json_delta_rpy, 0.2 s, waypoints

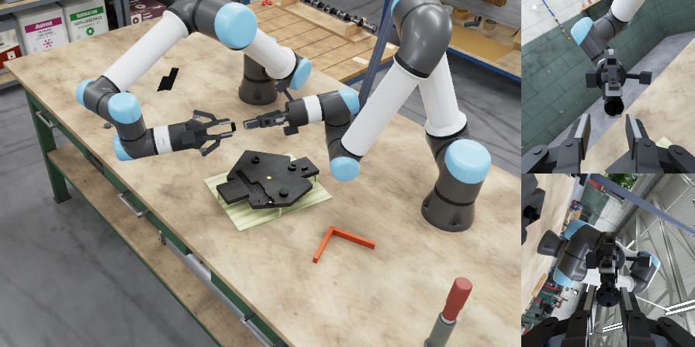R 498 -80 224, -86 50 13, -15 -48 87, 24. L 436 -33 239, 85 -49 -18, -51 -70 -49, 38. Camera 1241 849 1063, -53 -55 -64, -74 67 4

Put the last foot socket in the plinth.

{"right": {"position": {"x": 1.3, "y": 8.7, "z": 0.5}, "rotation": {"roll": 1.7, "pitch": 1.9, "yaw": 0.5}, "grip": 0.00}, "left": {"position": {"x": 0.1, "y": 0.1, "z": 0.0}, "rotation": {"roll": 0.0, "pitch": 0.0, "yaw": -0.1}}}
